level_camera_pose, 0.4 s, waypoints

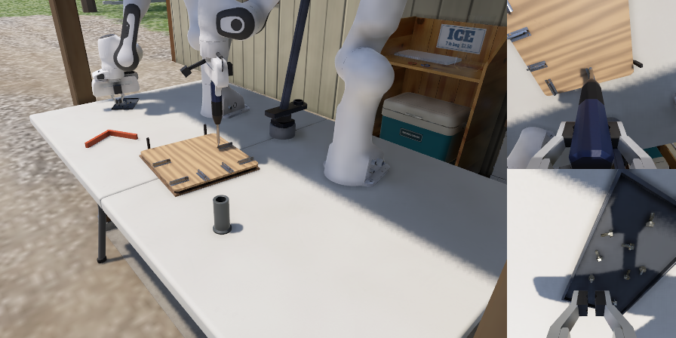R -618 556 1662, 0 100 0, 89 0 46, 8. L -119 359 1183, 0 100 1, -30 -1 95, 33. Camera 587, 0 48 88, 100 0 0
R346639666500600500589500546008 L470590546500600501470499595033

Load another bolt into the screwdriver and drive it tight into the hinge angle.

R345643665500600500589500546018 L470592546500600501470499595000
